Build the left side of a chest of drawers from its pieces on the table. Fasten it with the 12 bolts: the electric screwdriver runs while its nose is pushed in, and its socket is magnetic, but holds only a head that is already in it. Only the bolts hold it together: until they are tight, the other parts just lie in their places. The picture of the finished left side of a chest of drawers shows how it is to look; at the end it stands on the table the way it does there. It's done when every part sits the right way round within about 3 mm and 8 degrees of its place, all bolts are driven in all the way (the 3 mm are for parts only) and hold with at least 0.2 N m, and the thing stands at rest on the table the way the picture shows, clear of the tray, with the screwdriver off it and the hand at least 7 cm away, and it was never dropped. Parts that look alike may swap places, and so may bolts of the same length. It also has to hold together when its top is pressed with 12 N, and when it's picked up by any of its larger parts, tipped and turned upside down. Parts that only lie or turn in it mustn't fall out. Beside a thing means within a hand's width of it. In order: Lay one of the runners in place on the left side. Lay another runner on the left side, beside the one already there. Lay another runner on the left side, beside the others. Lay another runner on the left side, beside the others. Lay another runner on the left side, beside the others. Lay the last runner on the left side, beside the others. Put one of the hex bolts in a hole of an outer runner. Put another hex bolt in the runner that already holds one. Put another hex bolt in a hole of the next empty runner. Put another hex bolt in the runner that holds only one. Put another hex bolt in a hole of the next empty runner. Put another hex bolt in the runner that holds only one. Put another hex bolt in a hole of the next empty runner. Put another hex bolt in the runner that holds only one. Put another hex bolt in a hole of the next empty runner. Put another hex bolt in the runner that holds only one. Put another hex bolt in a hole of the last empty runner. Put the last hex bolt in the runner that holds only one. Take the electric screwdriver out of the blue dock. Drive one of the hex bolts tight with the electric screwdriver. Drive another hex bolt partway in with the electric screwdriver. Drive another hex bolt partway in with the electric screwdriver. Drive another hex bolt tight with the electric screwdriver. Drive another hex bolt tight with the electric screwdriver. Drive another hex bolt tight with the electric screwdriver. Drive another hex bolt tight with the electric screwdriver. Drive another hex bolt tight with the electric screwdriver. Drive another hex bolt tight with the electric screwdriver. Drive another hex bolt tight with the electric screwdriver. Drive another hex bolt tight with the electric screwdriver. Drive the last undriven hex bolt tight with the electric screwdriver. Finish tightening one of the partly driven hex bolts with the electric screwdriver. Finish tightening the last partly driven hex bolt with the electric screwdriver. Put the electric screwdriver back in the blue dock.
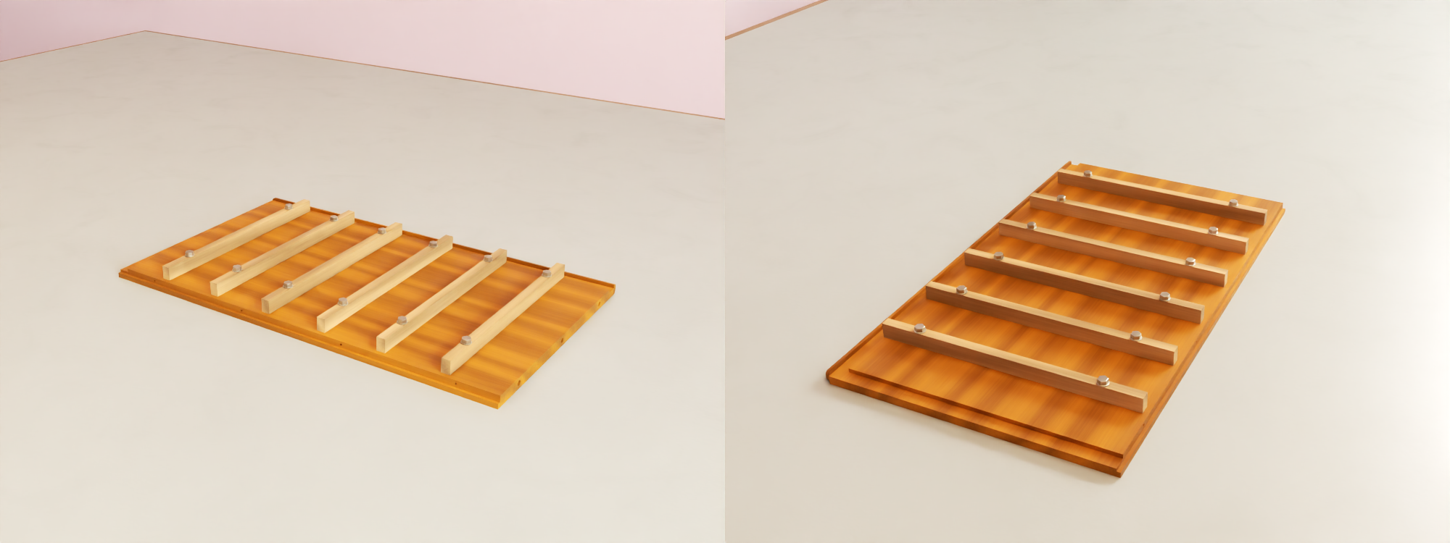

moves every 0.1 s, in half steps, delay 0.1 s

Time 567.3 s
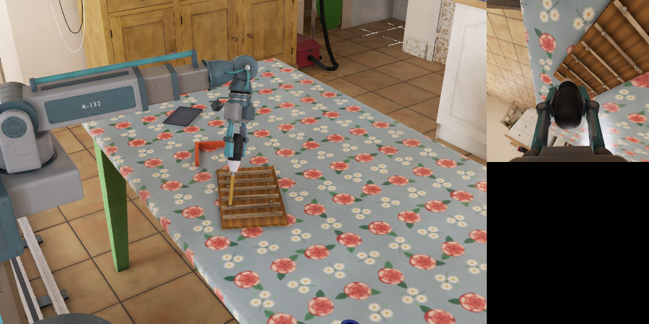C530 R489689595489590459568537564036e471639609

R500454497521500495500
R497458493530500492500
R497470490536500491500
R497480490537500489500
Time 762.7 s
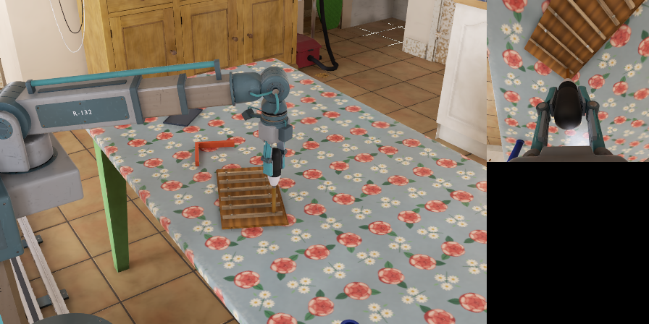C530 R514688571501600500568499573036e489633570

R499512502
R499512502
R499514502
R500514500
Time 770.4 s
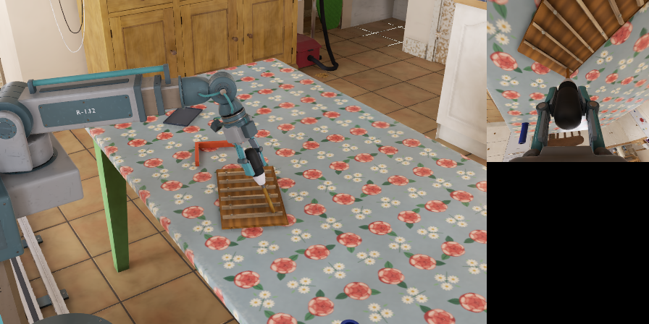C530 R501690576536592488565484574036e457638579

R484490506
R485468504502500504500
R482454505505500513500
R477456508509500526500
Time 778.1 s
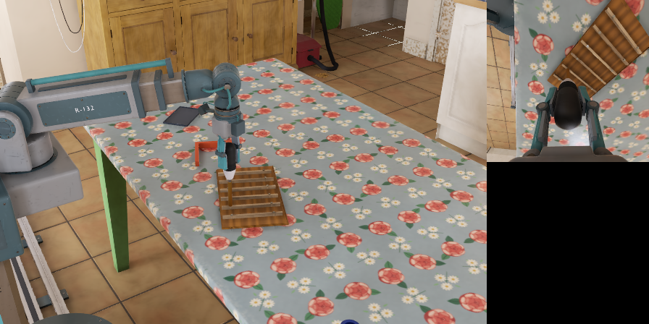C530 R485688580500600500568500573036e460633577

hold
R498506499
R498508499
R500510500
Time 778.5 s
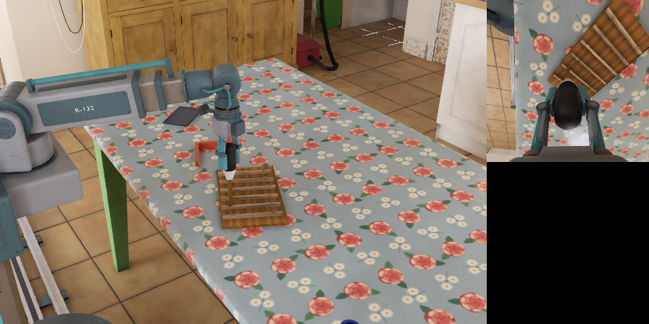C530 R485688580500600500568500573036e460633577

R500510500
R500512500
R500514500
R500516500
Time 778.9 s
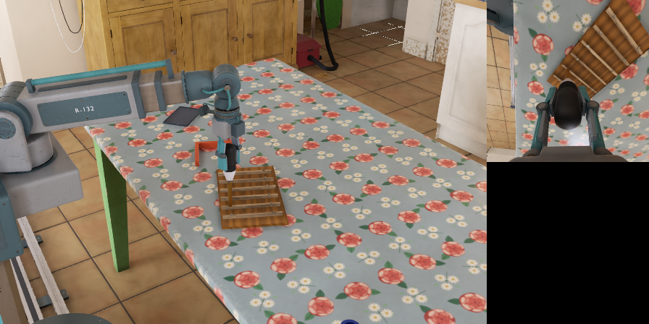C530 R485689580500600500568500574036e460634577

R500518500
R500520500
hold
hold
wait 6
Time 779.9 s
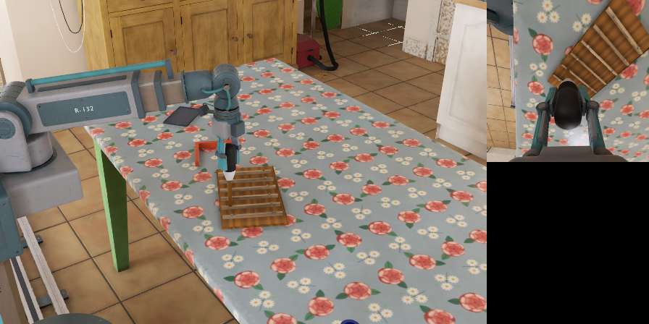C530 R485689580501600500568500573036e460634577

hold
hold
hold
hold
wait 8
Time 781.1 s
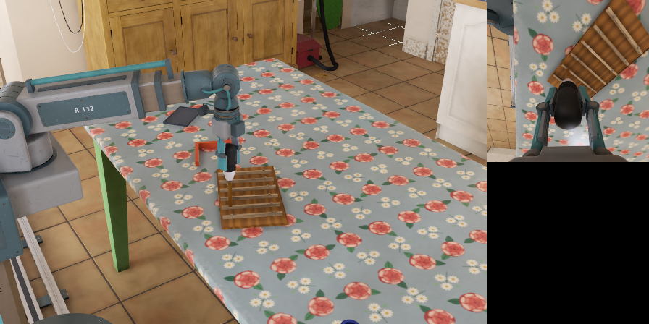C530 R485689580501600500568500573036e460634578

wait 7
R502514501
R502506501
R502502501499500502500
R502498504497500500500
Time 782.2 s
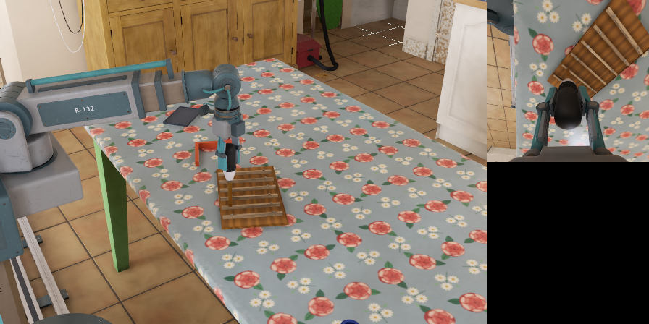C530 R485689580500600500568500573036e460634578

R503498510493500503500
R504502515488500504500
R507504522482500505500
R505504528477500506500
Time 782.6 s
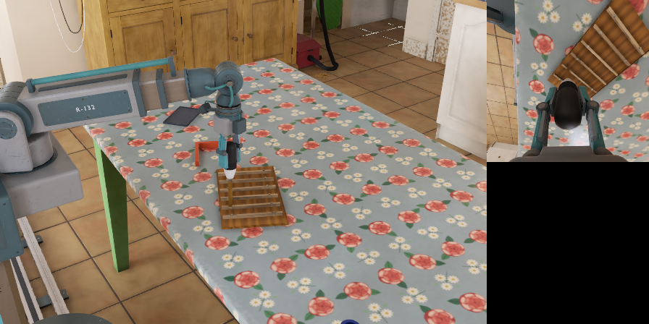C530 R485688582499600495568505573036e461633580

R507506535472500505500
R508508540468500507500
R510512541467500509500
R510512541467500509500
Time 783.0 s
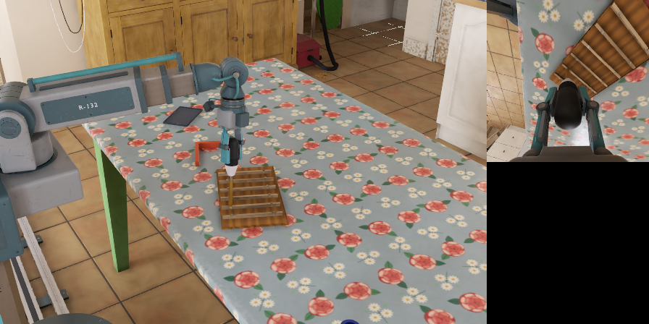C530 R486688588495598479567519572036e464634592

R510512539468500507500
R509512533474500506500
R507508525479500505500
R505502518485500504500
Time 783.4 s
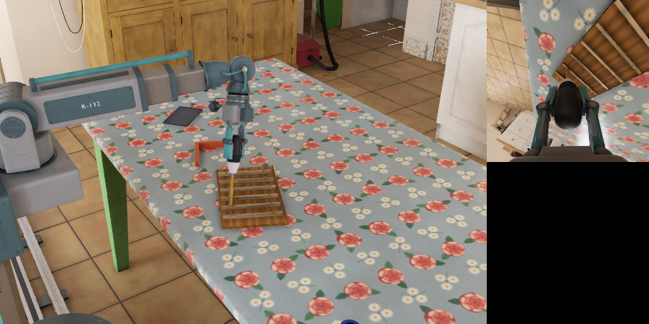C530 R488690594491592462566534567036e469638606

R501486508494500501500
R500464503504500498500
R498454496518500495500
R499458492529500494500
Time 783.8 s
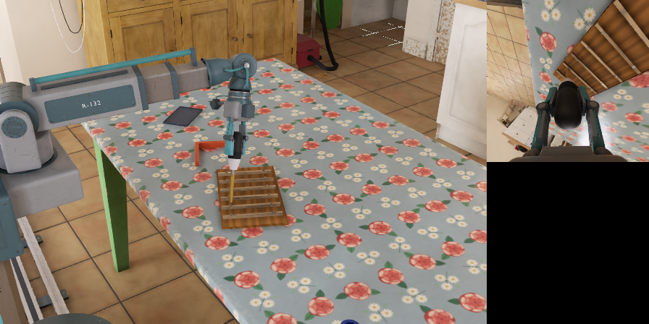C530 R488687595491591460566536566036e471638610

R498470489536500491500
R496480488539500490500
R495488489536500491500
R495496489533500491500
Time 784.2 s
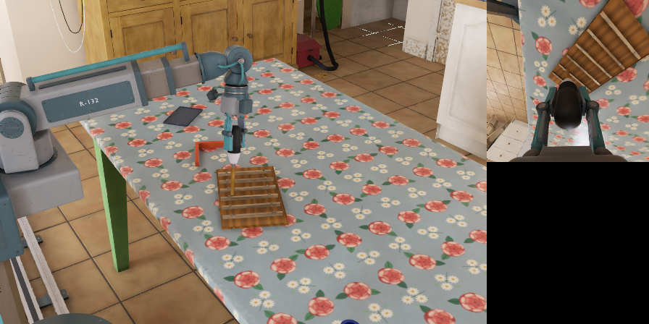C530 R488683594495598479567518572036e468630600

R496502492527500492500
R497506493523500494500
R499510494518500495500
R498516496512500496500
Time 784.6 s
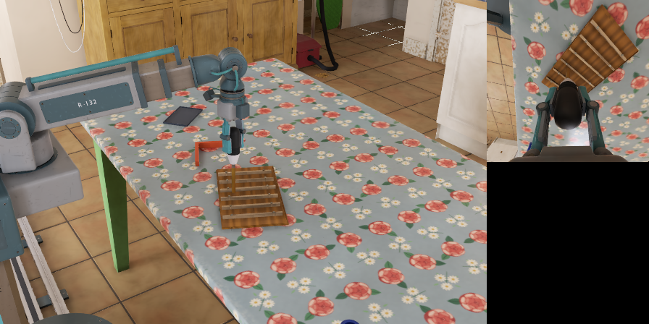C530 R487683592499600495568504573036e464629591

R498514499
R498510499503500500500
hold
hold
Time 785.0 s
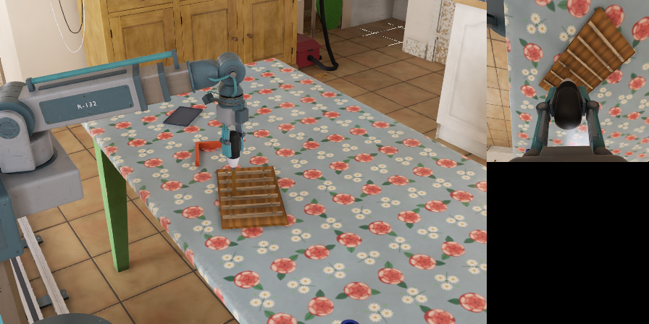C530 R487685592500600499568500574036e463631588

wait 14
R496498499
R487498498
R480500498
R478500499
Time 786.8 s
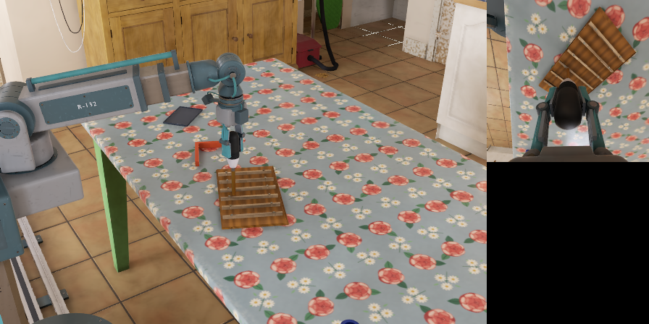C530 R487686592500600499568501574036e462631587

R483502500
hold
R496502499
hold
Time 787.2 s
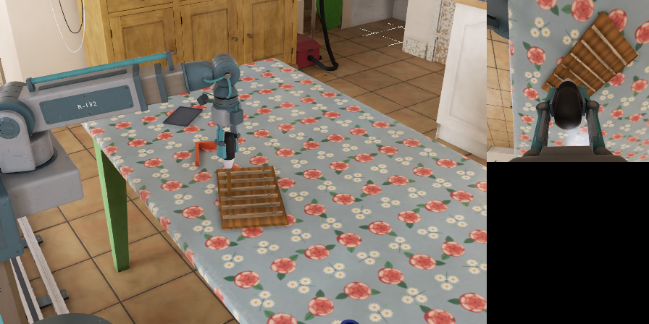C530 R484686592500600499568500574036e459632587

R500502500
R502502501
hold
R499502502
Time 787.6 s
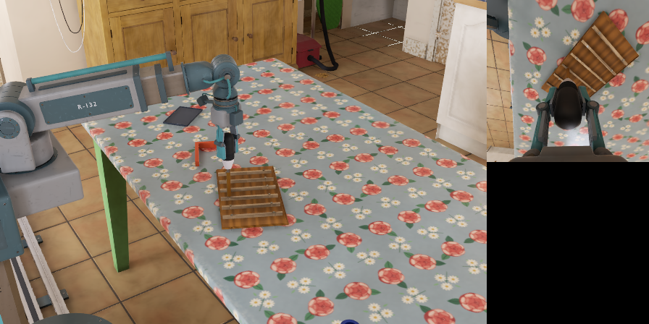C530 R484687592500600499568500574036e459632587

hold
hold
R498500499
hold
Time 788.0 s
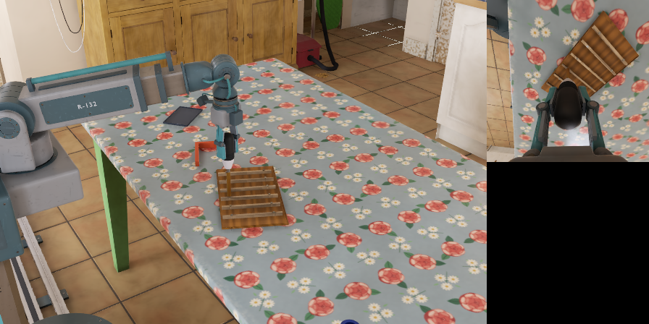C530 R483687592501600499568501574036e459632587

R500500497
R501502498
hold
R503502500
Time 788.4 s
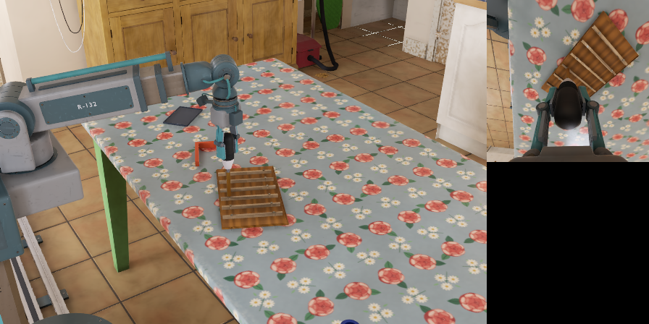C530 R483687592501600499568500574036e459632587

R503502502
hold
hold
R499502502
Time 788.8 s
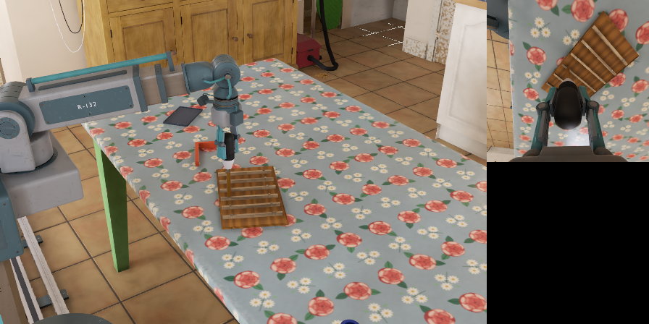C530 R484687592500600499568501574036e460632587

hold
R500504500
R500506500
R500508500
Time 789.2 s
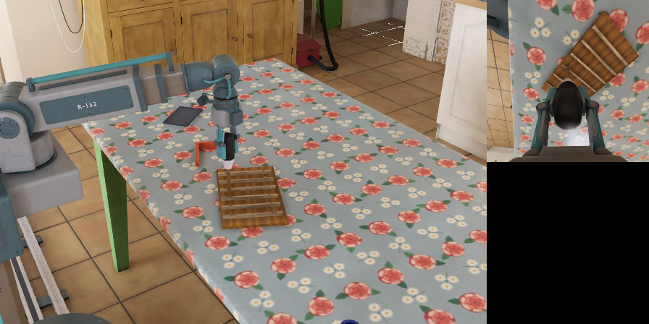C530 R484687592500600499568501573036e459632587

R500510500
R500510500
R500510500
hold
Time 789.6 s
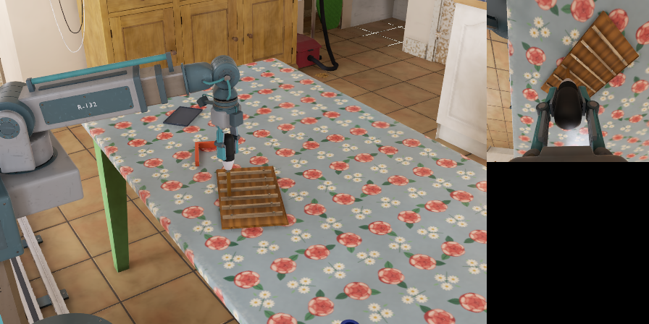C530 R484687592501600499568500574036e459633587

hold
hold
hold
hold
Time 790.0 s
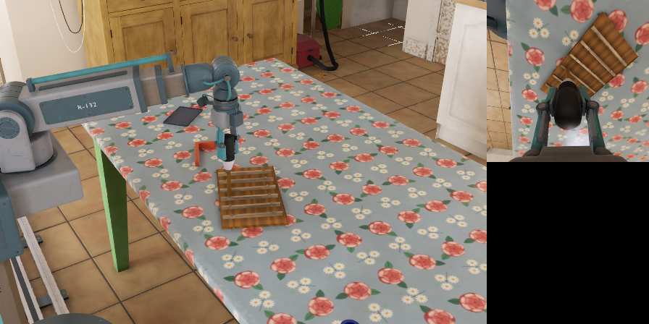C530 R484688592501600500568499574036e459633587

hold
hold
hold
hold
